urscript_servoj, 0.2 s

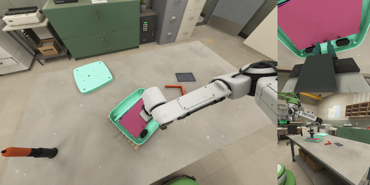R joints 53 75 -124 136 55 -79 70, 657 58 830, 0 0 -100, 36 -93 0, 24. Torso joints 452. Base. Head -20 56. Camera 509 171 1361, 52 -19 -83, -34 -94 0
servoj([0.9215, 1.3103, -2.1624, 2.3731, 0.9531, -1.3840, 1.2200])
rq_move(189)
set_torso([0.452])
set_base([0.000, 0.000, 0.0000])
set_head([-0.3465, 0.9787])

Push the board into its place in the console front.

servoj([0.9174, 1.3383, -2.1735, 2.3739, 0.9607, -1.3544, 1.0997])
